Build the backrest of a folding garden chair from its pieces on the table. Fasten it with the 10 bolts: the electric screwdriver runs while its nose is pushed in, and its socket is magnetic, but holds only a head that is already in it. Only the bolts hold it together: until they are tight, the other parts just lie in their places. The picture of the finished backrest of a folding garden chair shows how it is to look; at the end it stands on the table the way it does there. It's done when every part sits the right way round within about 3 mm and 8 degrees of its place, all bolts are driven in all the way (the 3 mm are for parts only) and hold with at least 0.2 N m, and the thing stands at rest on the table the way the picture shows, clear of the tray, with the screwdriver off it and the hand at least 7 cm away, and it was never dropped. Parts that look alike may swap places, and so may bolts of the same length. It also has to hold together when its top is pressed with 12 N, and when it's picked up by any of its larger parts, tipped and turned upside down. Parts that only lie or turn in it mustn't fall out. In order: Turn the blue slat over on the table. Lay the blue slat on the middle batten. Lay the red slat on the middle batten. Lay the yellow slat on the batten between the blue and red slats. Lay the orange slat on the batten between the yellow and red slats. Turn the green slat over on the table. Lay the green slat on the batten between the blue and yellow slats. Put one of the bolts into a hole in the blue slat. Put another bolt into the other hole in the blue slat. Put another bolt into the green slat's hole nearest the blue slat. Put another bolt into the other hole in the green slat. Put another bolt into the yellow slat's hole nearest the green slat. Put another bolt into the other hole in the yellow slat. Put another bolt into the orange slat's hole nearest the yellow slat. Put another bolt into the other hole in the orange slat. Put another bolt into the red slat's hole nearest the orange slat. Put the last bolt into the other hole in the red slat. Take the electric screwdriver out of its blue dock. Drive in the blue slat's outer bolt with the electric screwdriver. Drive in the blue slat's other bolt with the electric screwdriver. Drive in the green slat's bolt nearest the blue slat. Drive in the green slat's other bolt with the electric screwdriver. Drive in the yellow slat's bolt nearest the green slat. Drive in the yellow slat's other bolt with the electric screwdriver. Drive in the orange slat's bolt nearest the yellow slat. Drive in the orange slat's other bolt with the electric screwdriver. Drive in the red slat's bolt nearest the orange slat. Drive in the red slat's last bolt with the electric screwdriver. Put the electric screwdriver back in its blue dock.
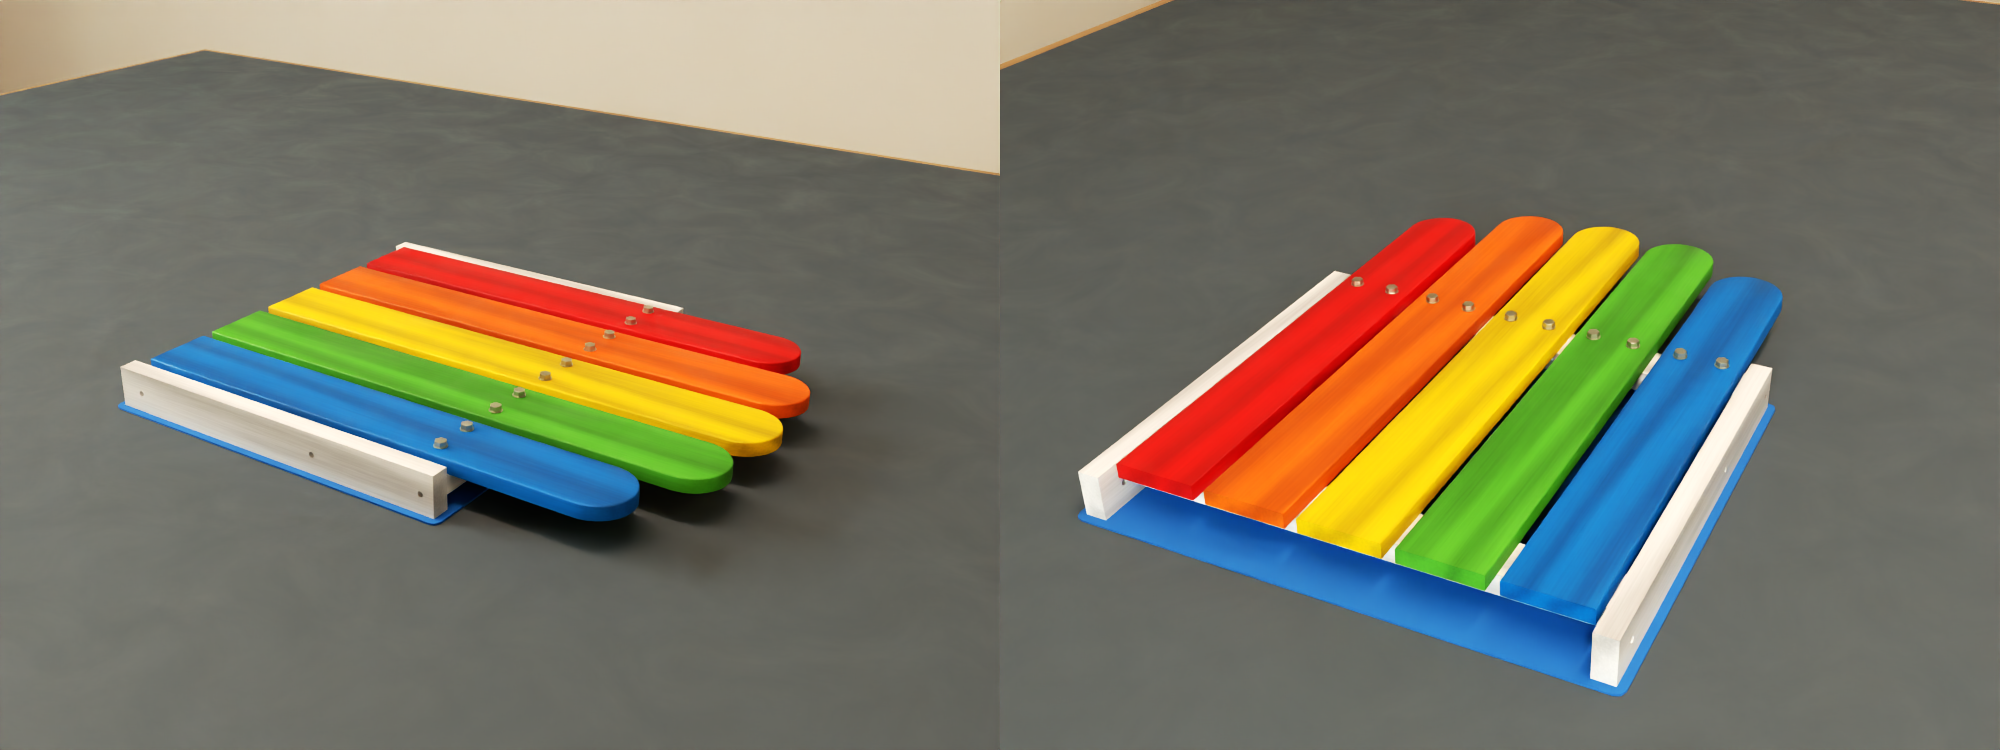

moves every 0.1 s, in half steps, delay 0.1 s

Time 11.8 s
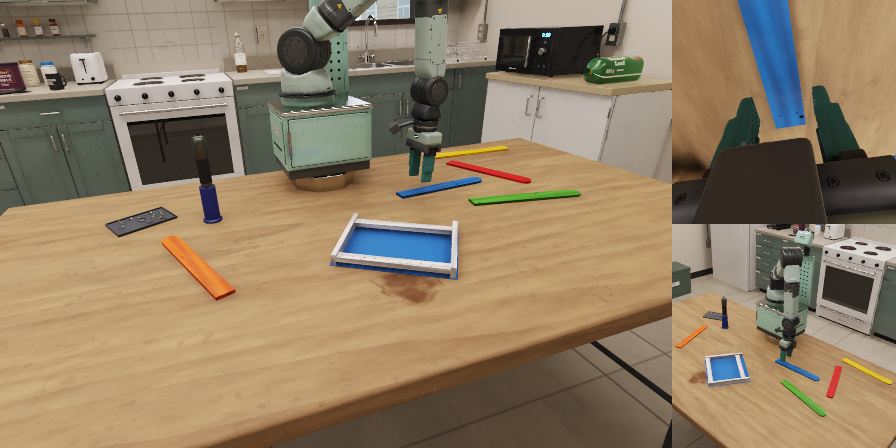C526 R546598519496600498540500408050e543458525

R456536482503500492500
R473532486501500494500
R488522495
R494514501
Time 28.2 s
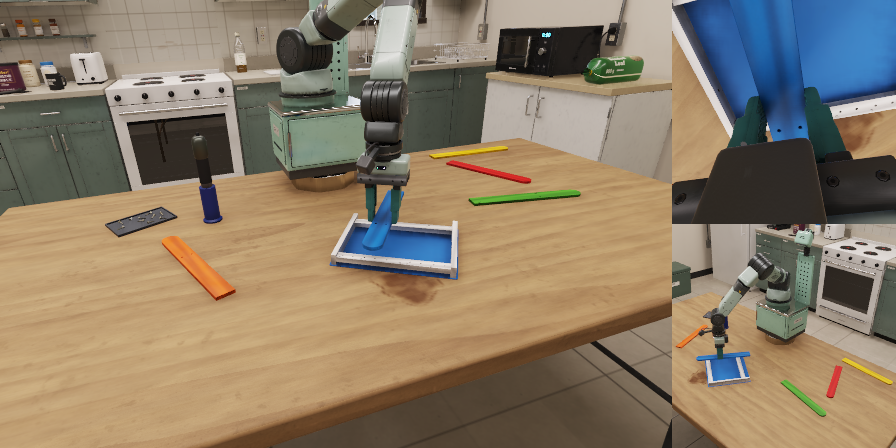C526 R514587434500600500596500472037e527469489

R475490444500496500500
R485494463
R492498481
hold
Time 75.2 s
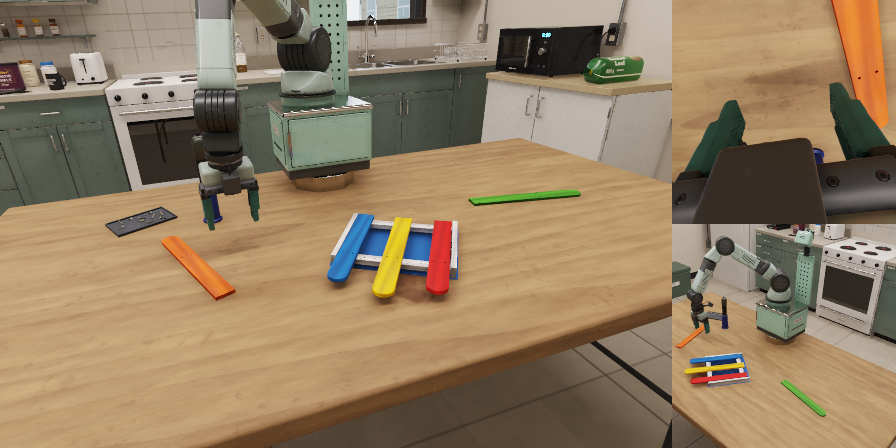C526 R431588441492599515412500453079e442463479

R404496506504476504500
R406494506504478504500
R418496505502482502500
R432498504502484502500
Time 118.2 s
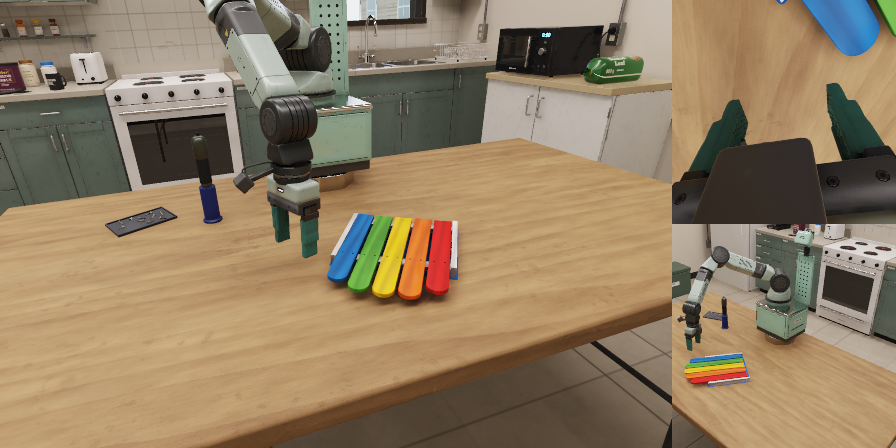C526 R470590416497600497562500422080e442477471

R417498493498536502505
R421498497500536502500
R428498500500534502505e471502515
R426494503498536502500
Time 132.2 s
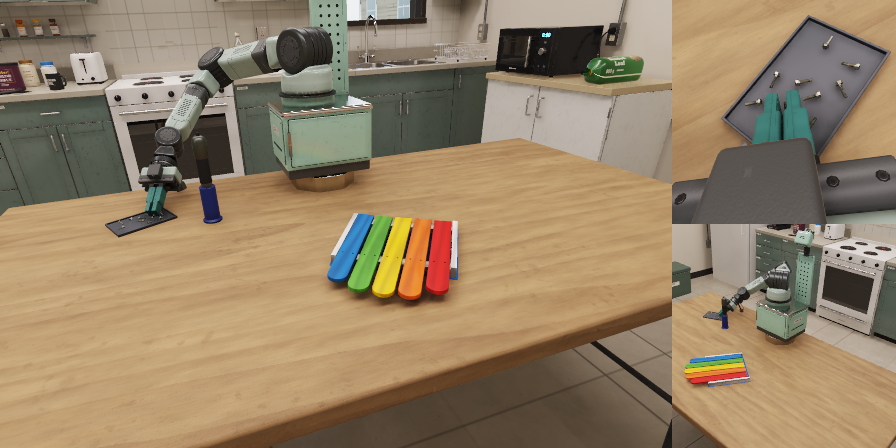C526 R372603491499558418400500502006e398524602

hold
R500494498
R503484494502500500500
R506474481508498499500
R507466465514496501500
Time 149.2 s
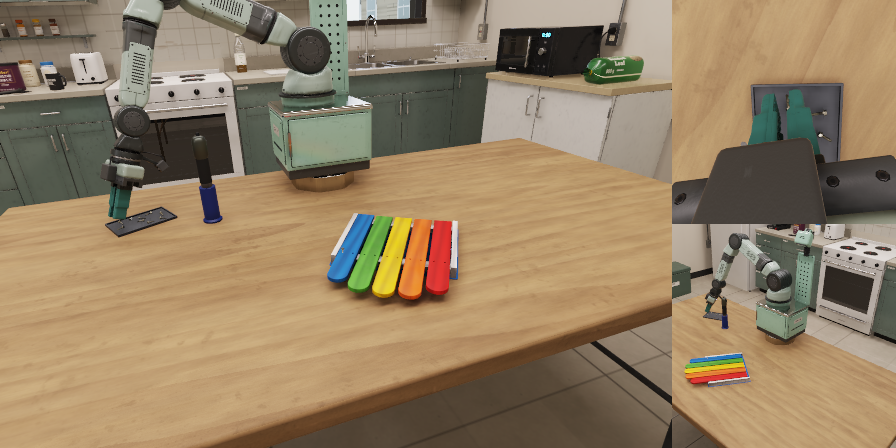C526 R358598474476591467420500560011e396471521

R500504500487502509500
R500504500481502514500
R500506502477502518500
R502504500476500518500
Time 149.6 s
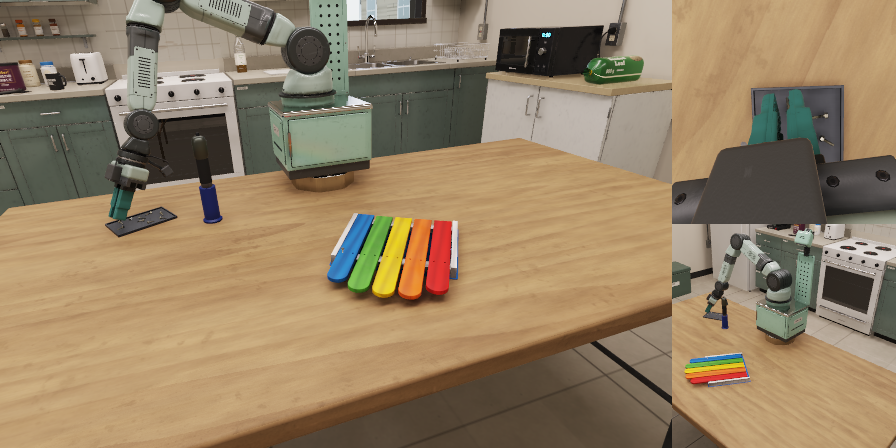C526 R358599474467584457421500561011e393474527

R502504502474502518500
R500504500474502520500
R500506500476502520500
R500506500479502516500
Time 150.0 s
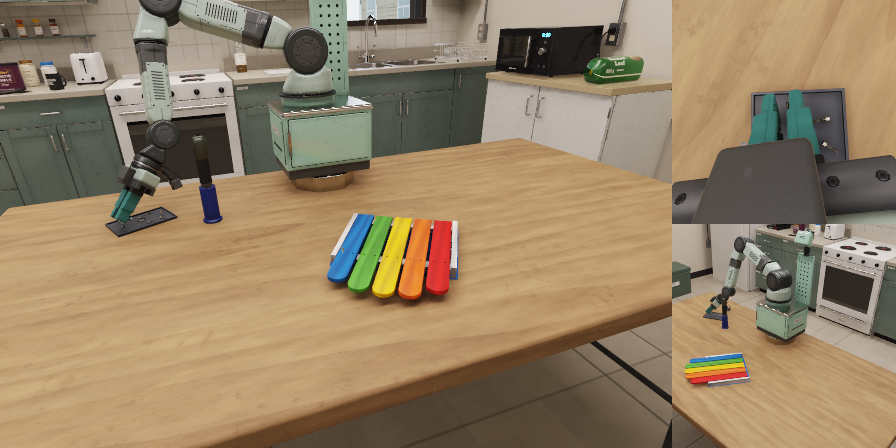C526 R358600474455569443422500562011e387483535

R500508502483502514500
R502510502489502509500
R502512502492500505500
R500510500
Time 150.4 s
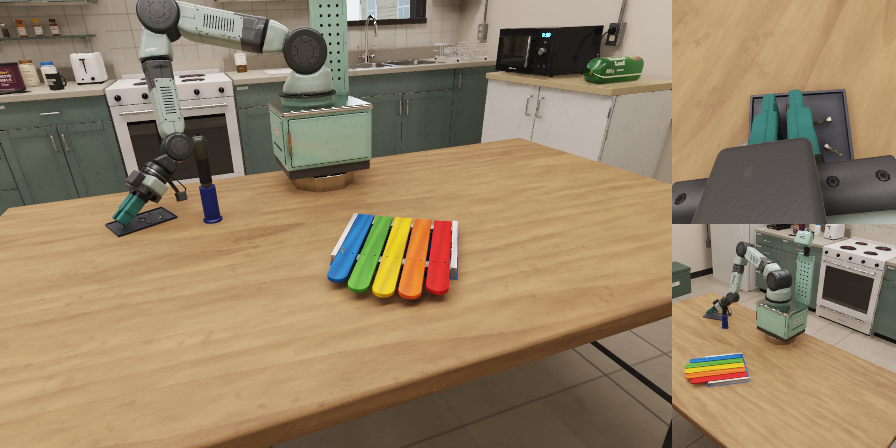C526 R359601474449558437423500563011e385491538

R500508500
hold
R498502500
R498502500
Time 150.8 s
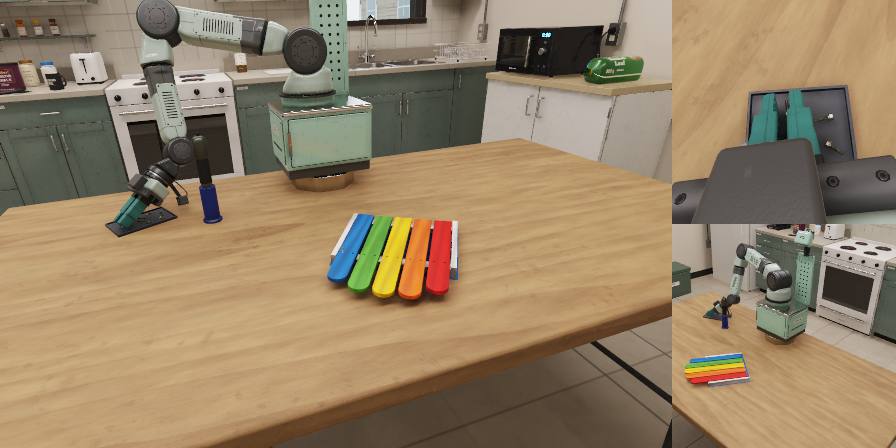C526 R358603474449557436422501563011e384492538

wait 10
R500502500500500500489
hold
hold
hold
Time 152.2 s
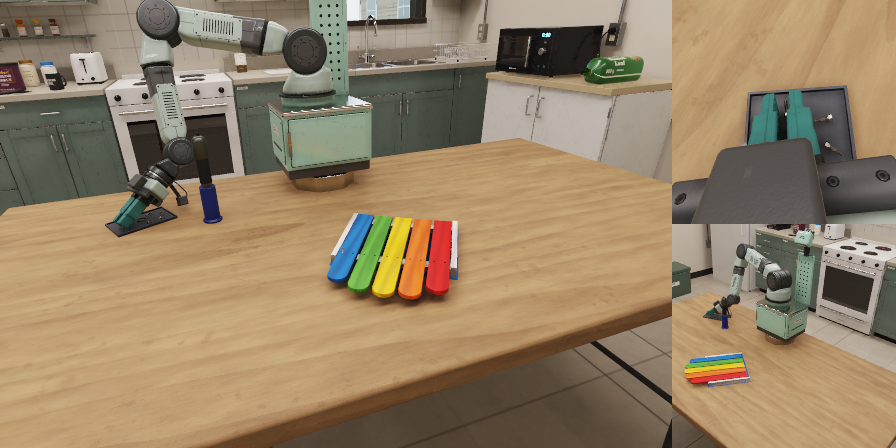C526 R358603475448557436422500563006e384492538

hold
hold
R502498500
R502488496502500500500
R503472490504498498500
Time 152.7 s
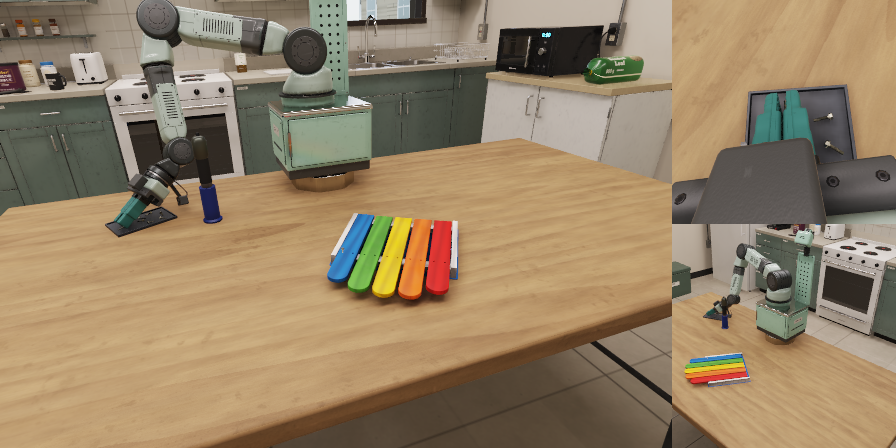C526 R359602474449558436422500563006e385491537

R508456481506496495500
R515442471509494493500
R519430460513490491500
R522424452515488489500
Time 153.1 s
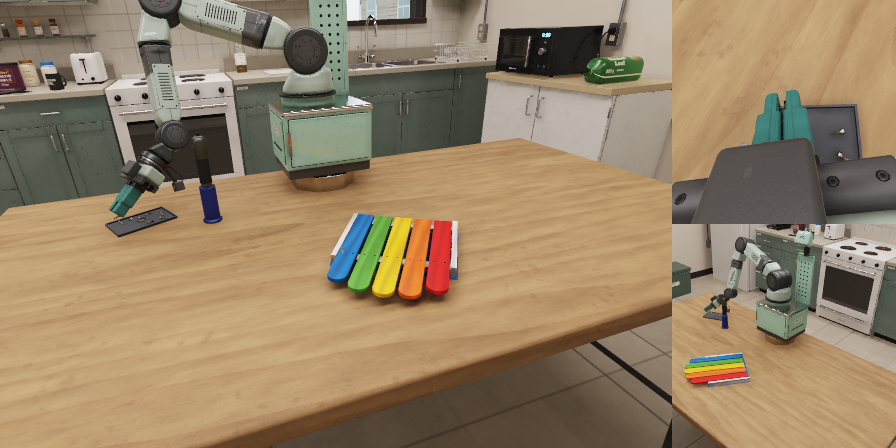C526 R362590468455564438419500559006e391475533

R525422444517488486500
R529424443519488486500
R529424447519488488500
R530420449519488490500
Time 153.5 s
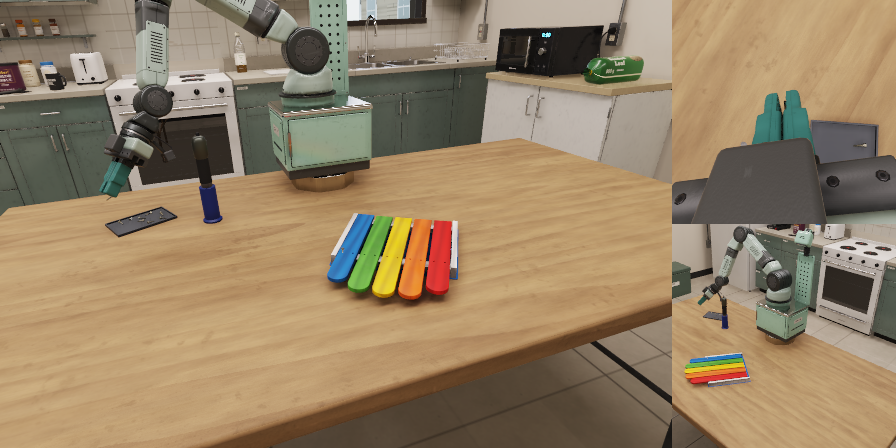C526 R368573456467576444414500551006e404456525

R528420451519488490500
R528418451519488488500
R532420453519488490500
R534424457519488490500
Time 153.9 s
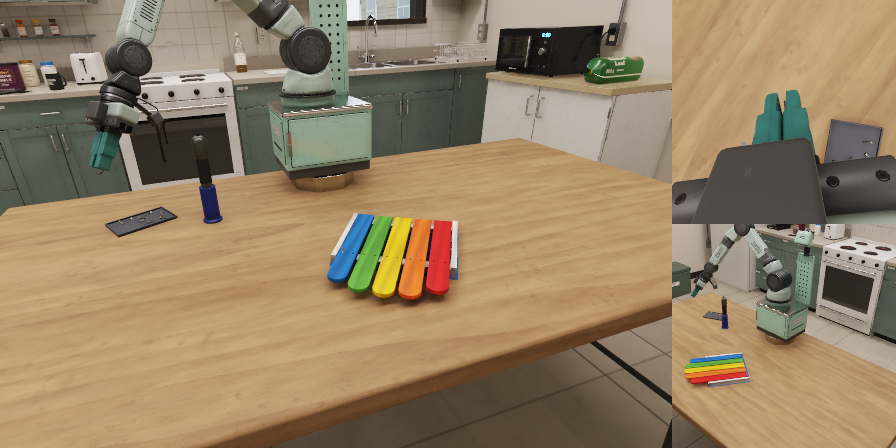C526 R376552444479587455409500542006e417445520

R536422457521490490500
R538422456521490492500
R538422456521488492500
R540426458521488492500
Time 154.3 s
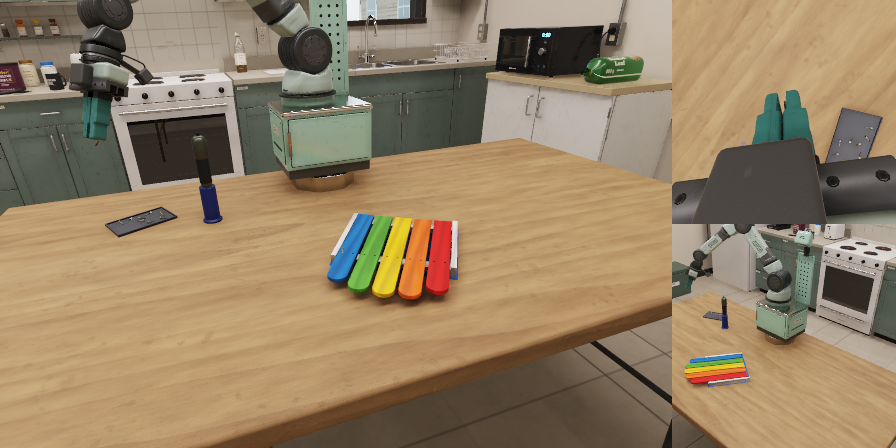C526 R383537436487593466406500535006e427440515

R545432460521488492500
R547442460523488492500
R552456457527486492500
R558472457529486491500
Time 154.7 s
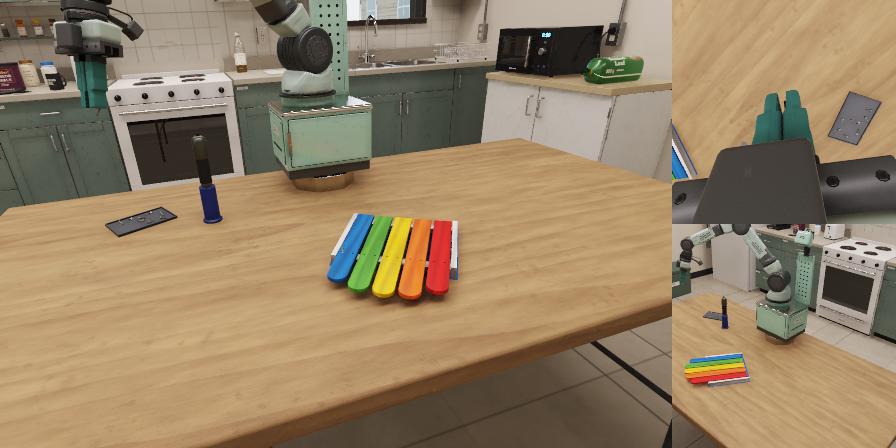C526 R394524427495598483403500526006e431442506

R563488458530486493500
R569496460532484493500
R577500463534486495500
R580500471534488495500
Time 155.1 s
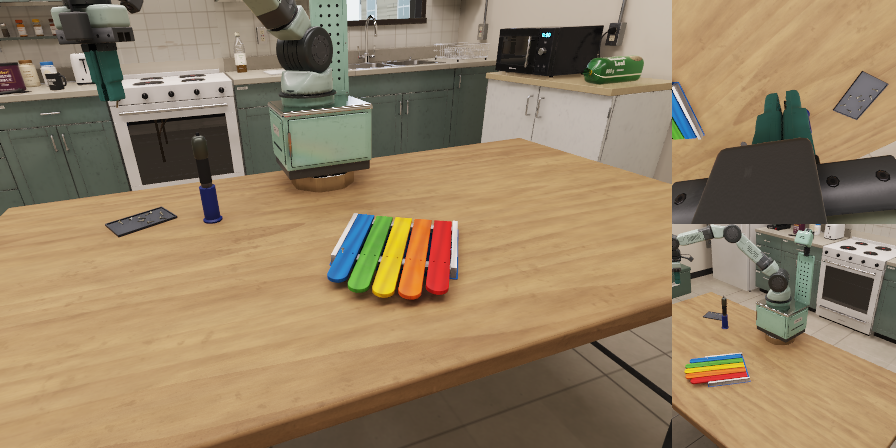C526 R409522418501600507401500515006e435453490

R583500483532488495500
R587502488530488497500
R592502492524490498500
R600502493518490498500
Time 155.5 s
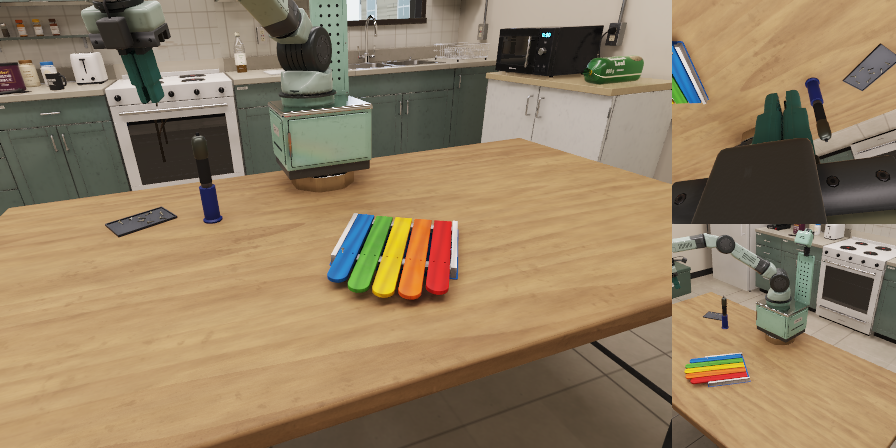C526 R428522415501596529400500506006e445463478

R600500491510488499500
R593506490504488500500
R587520484502490500500
R579538481502492500500
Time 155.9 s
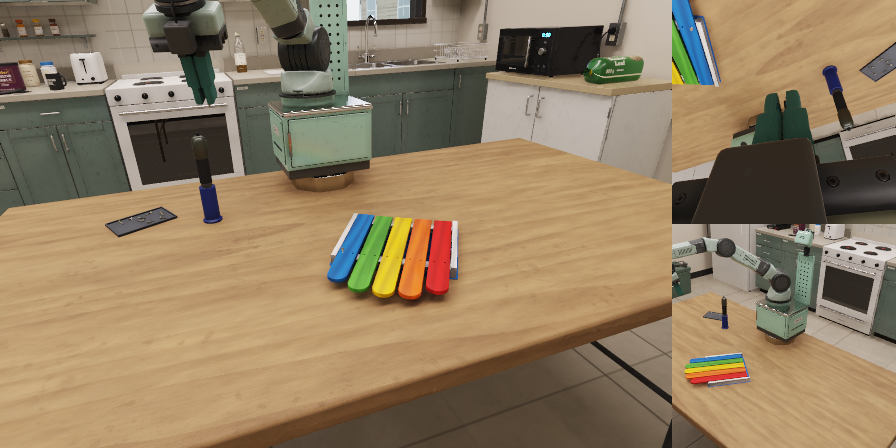C526 R452525412498594534400499497006e455464474

R573554484500492498500
R565564488498492498500
R564578496500492500500
R559582505500492500500
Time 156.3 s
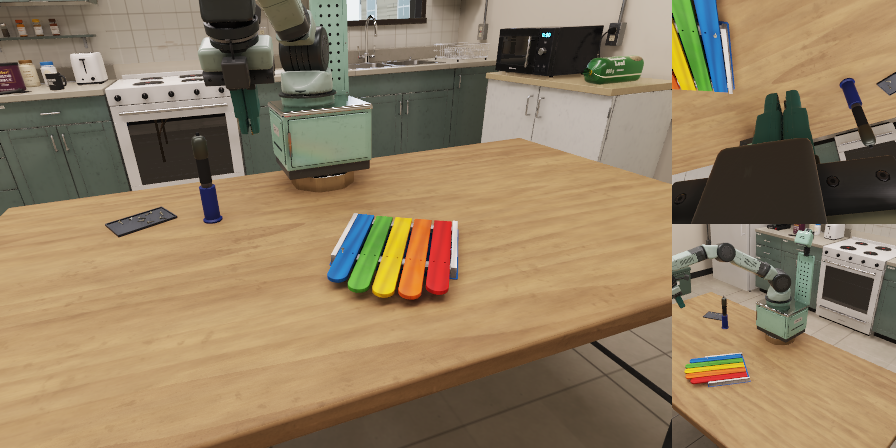C526 R464538410497594534400500491006e462468470

R559582513500492500500
R558578517498494500500e513510493
R556580515498494498500
R554582515500492498500
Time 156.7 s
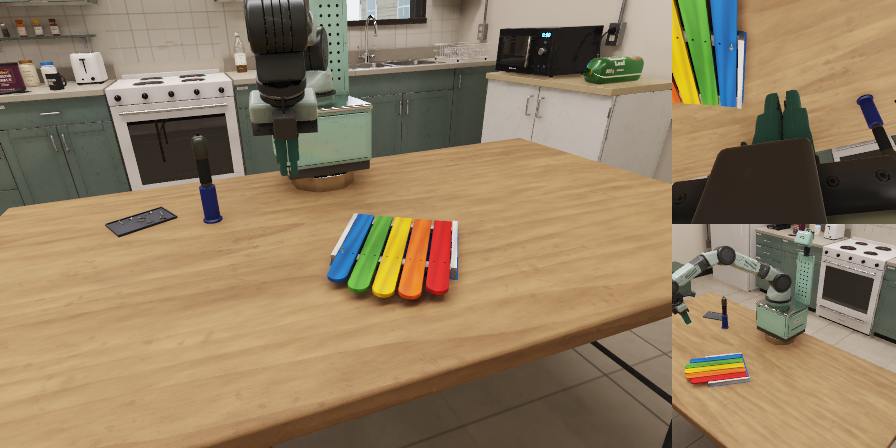C526 R477556413495594533401500486006e466471468

R552580518500492500500
R552584522500492500500
R554582521500492500500
R556578521500494500500
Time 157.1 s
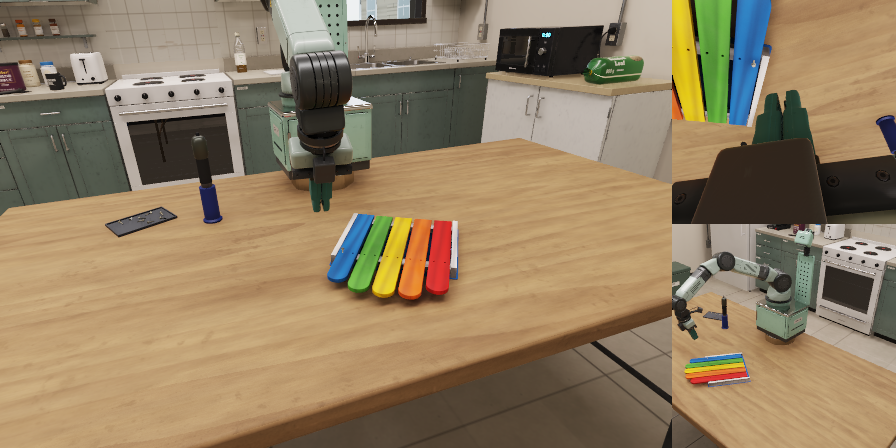C526 R489574417493594533402500480006e472477465

R554580525500494500500
R544574526498494500500
R536564521498494500500
R525548512500496500500
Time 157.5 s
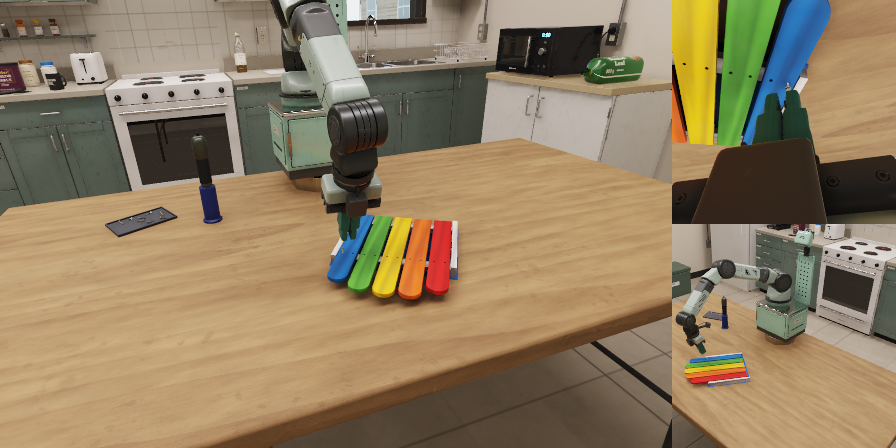C526 R499591423491594532403499475006e479485462

R514534505
R506520501
R502512502
R500506500
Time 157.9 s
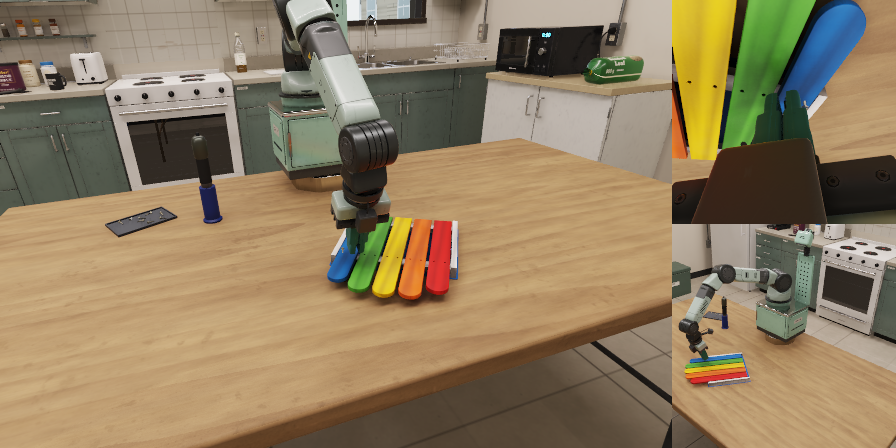C526 R501596424491594533403500475006e480489461

hold
hold
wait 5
R498502502
R498502504
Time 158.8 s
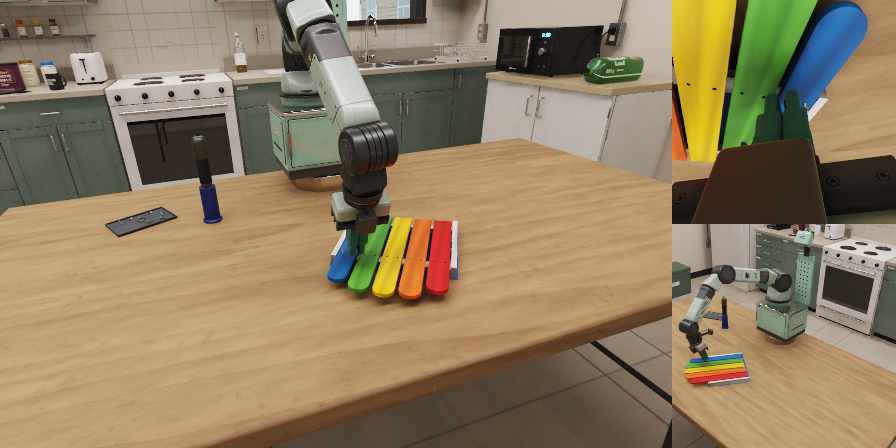C526 R501597424491594533403500475006e480489461

R498502504
R498502504
R498504504
hold
